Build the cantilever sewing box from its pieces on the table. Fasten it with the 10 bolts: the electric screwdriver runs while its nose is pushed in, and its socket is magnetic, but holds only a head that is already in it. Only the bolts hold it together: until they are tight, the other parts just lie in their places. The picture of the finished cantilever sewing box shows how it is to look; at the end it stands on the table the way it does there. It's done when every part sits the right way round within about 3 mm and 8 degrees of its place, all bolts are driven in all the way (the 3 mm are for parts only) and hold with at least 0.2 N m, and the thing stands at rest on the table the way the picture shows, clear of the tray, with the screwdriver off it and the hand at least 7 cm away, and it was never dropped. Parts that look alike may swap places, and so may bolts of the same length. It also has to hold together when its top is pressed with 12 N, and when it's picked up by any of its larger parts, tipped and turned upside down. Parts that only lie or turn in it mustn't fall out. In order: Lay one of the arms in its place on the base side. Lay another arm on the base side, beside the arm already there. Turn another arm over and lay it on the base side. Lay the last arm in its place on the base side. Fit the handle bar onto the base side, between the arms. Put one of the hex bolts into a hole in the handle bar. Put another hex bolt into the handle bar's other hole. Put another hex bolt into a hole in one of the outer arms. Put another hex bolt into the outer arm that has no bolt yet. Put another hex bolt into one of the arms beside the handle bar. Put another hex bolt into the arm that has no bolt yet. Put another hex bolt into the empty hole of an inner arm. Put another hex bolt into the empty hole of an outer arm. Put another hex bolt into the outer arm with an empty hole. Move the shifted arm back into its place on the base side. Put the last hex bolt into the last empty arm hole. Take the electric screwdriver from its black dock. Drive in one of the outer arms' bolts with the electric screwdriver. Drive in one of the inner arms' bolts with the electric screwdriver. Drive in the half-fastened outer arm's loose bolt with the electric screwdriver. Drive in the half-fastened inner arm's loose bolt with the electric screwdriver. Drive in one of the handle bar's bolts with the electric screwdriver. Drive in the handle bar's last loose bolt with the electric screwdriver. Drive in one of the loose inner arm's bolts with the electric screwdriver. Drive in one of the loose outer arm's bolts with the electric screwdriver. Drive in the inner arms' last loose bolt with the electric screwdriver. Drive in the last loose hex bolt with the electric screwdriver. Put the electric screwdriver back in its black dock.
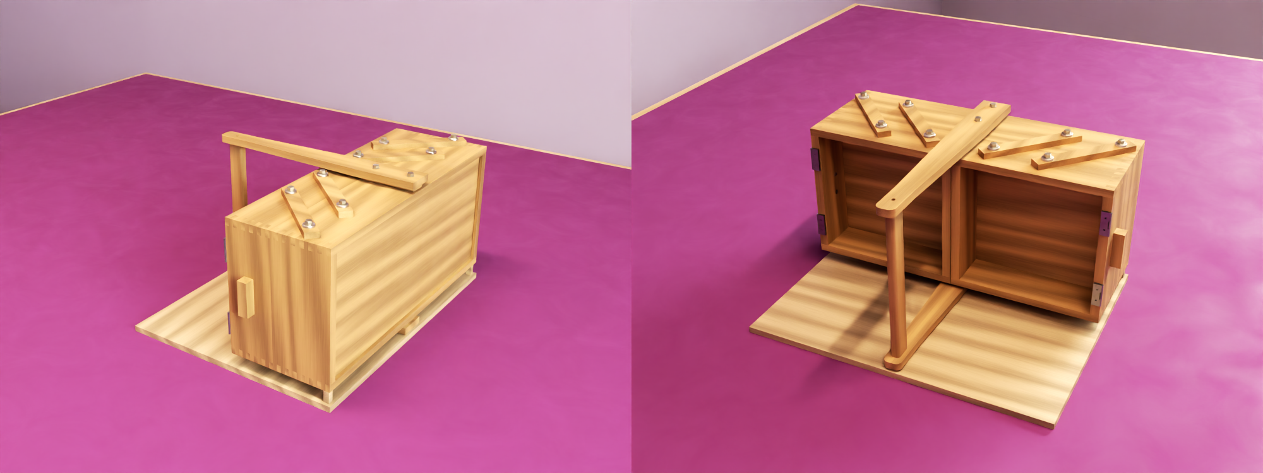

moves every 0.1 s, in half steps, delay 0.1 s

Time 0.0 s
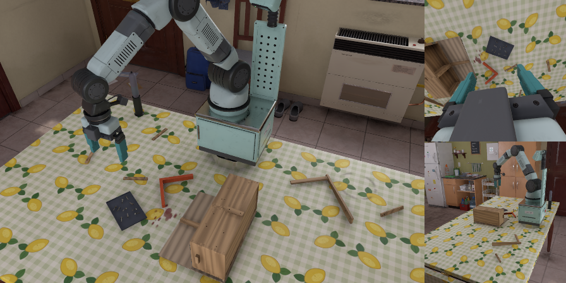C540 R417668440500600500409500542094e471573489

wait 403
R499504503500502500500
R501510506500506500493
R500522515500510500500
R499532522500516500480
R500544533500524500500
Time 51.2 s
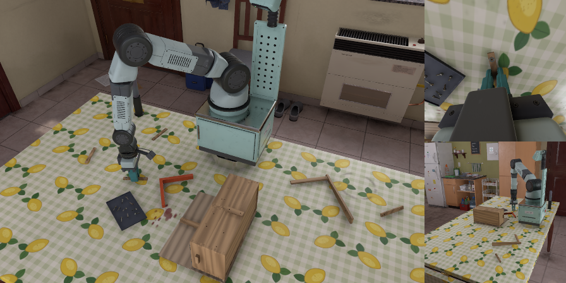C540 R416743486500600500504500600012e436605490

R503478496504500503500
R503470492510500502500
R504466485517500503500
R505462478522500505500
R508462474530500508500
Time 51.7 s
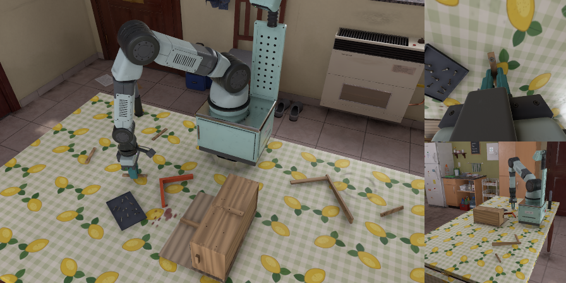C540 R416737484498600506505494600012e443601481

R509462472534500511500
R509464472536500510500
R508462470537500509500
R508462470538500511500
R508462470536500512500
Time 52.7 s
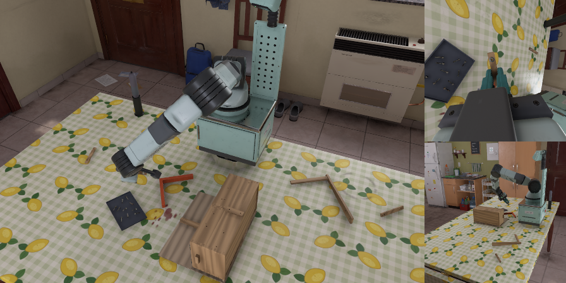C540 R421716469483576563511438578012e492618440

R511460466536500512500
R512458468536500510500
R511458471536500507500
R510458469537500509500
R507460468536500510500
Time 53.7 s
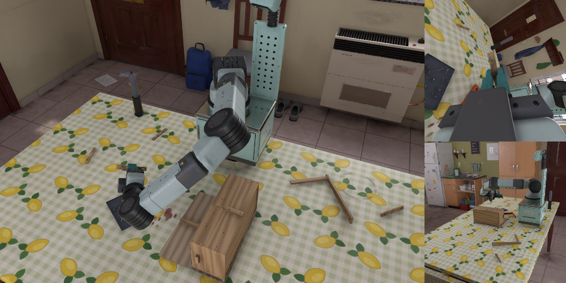C540 R427693451473518595526407525012e504644433

R509462467533502509500
R507470472528502507500
R504478480520500506500
R502484486515500504500
R500490491
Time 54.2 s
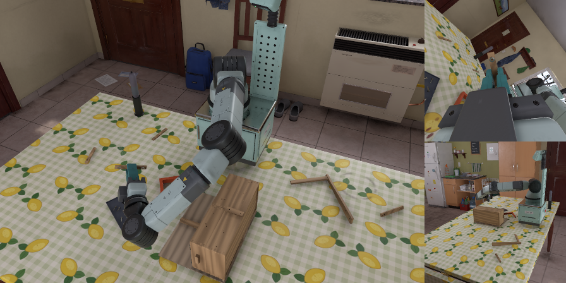C540 R429684442473491596533405500012e501654433

hold
hold
hold
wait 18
R504500498498500501500
R506502495495500503500
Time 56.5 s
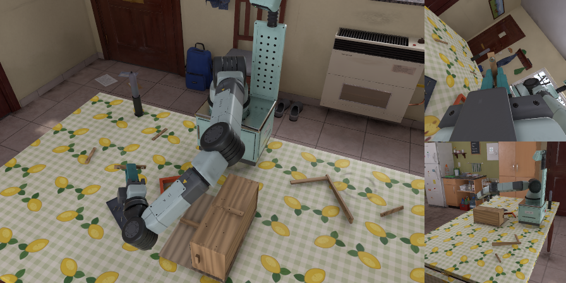C540 R429683441473487596533406497012e501655434

R513502490486500504500
R520504486481500507500
R530506479473500508500
R534510478467500511500
R537512474464500512500
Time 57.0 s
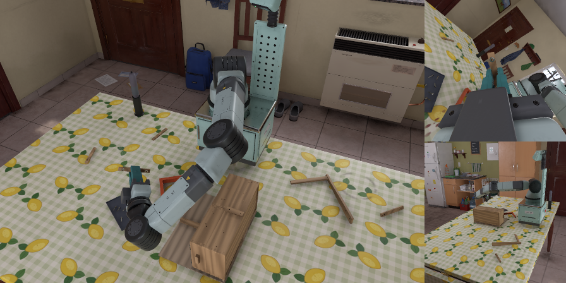C540 R434684438474499596538408510012e503651433

R538512473465502510500
R539512471465504510500
R539514471465506510500e529474502
R539512471463506511500
R540512472463508511500
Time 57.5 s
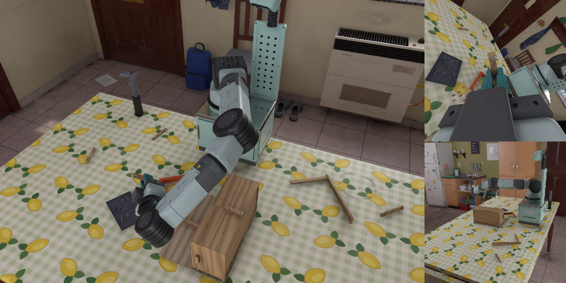C540 R444687431474527593547420537012e510643433

R540510472465508510500
R539512471465510510500
R539510471465510510500
R542510472464512508500
R542510472466512507500
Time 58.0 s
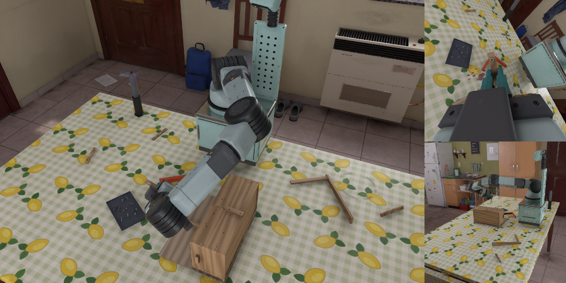C540 R454690424477553582558440555012e518634435

R537508472468514506500
R538508469465514505500
R539510466465514505500
R541510465465516505500
R540510468467516504500
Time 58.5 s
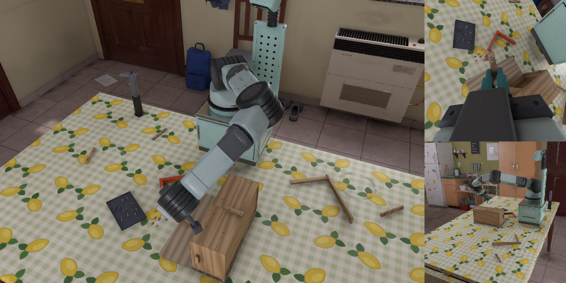C540 R465693416483575563568463563012e526625438

R541508465466518503500
R539508466468518502500
R538506469467518500500
R540506468467518500500e531476519
R541508465468520497500
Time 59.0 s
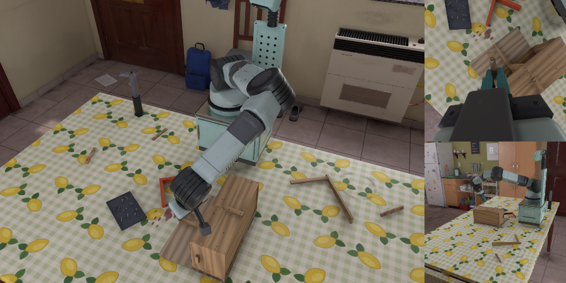C540 R475695407489591541579483559012e533617442

R541510465468520497500
R542508467468520497500
R540506468470518496500
R537510470473518495500
R532514474478516495500
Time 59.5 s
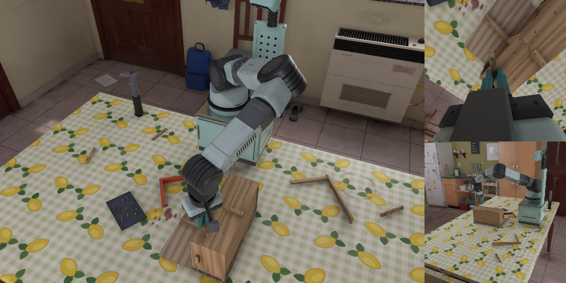C540 R486697398496599514588497547012e539611447

R520516482483510497500
R515516489488508497500
R508514494
R505512496497502499500
hold
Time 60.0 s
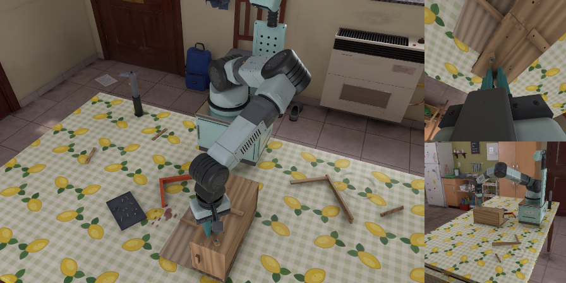C540 R492701394500600501592500538012e542609449

R500502500
hold
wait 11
R499504498
R499510498
R501514497501500497500
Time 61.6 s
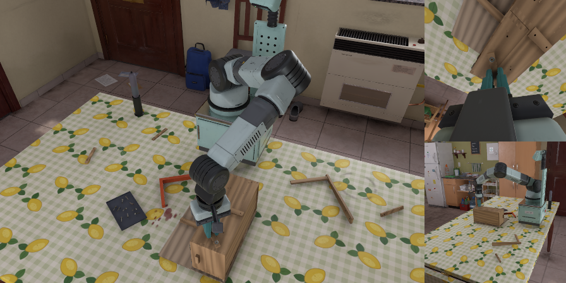C540 R492702393500600500592500538012e542610448

R501514497e498514492
R499512498
R500508500
hold
R500504500
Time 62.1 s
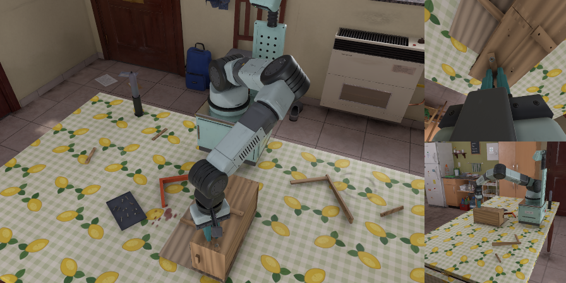C540 R492705393501600501592498538012e541612447

hold
hold
hold
R500504500500500500514
R500504500500500500509
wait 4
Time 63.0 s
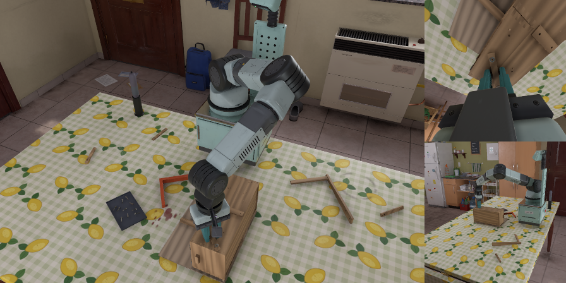C540 R492705393501600501592499538021e541612447

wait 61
R501500502
R501496502
R497490504
R490480507500496500500
R482476517500492500500
R470472530500488500500
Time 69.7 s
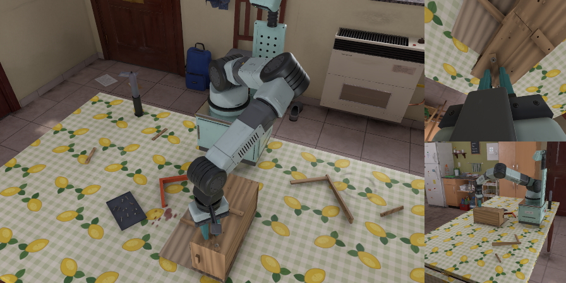C540 R491703394501600501592499539021e541611448

R459474544500482500500
R447478558500478500500
R441480572500476500500e473458517
R447480580500474500500
R451480585500474500500
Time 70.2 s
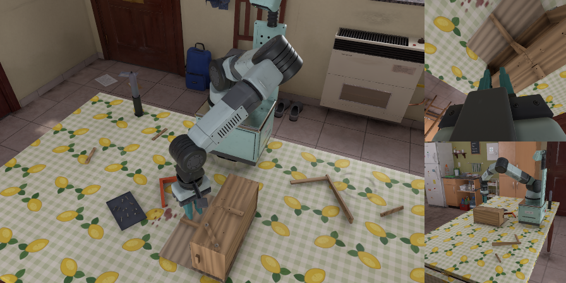C540 R478696409501600500583499556021e535601451

R460478589500474500500
R465478596500474500504e479448536
R470478596500474500500
R469480598500474500500
R468480597501472502497
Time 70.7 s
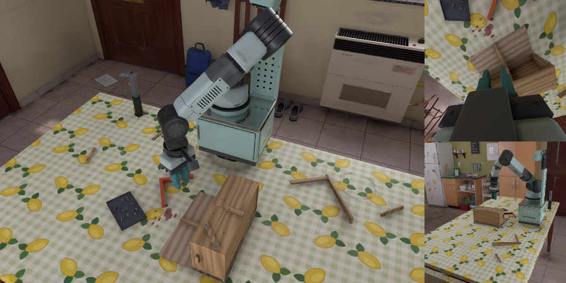C540 R468691433501600499567499574025e529587460

R463482597503470501500
R456484595502468499500
R449486590500466500500
R440488585501464502500
R436492576501464502500e439482522
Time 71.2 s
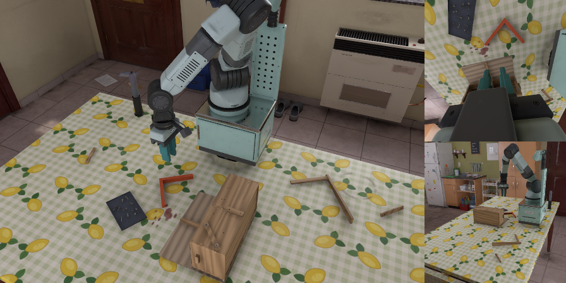C540 R457686458501600500543500590023e516574472

R433496575500464500500
R436498576500464500504
R436498581501464502500
R440498585501466502500
R444500588500468500500
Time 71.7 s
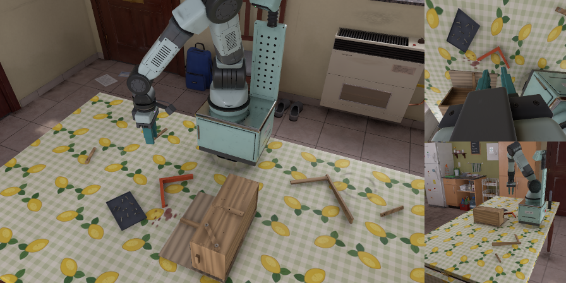C540 R439685479501600500511500599027e499569479

R450502592500468500500
R456502595502466499500e446498532
R465502596503466501500
R470506598501466502503
R477514597500464500500
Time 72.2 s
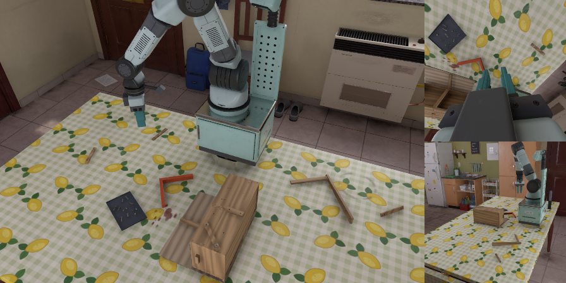C540 R428686504501600500481500598027e483568489

R480524595500464500500
R483536596500466500494
R488546592501466502500
R491556584501468502500e425528544
R497566579500468500500
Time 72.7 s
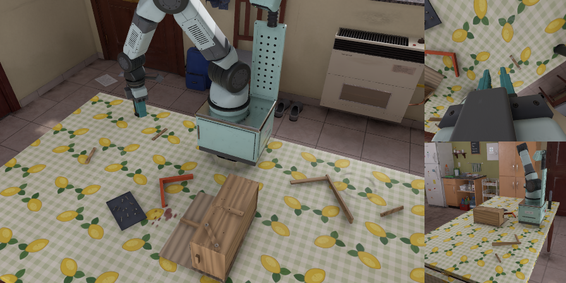C540 R423695528500600500451500587024e467570501

R502574574500470500500
R508580569501470502500
R516582563501472502500
R525584554500472500500
R527584545500474500500
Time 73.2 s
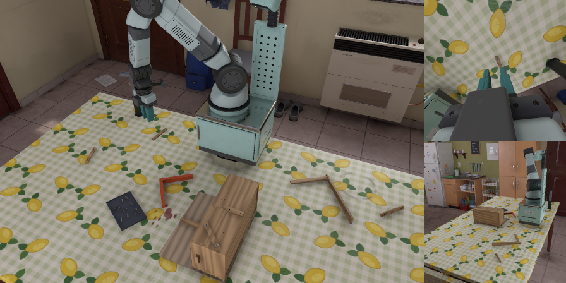C540 R425715546500600500430500572024e448580520

R527584538501476502500
R521574532501480502500
R518564525500486500500
R512548516500490500500
R506530508
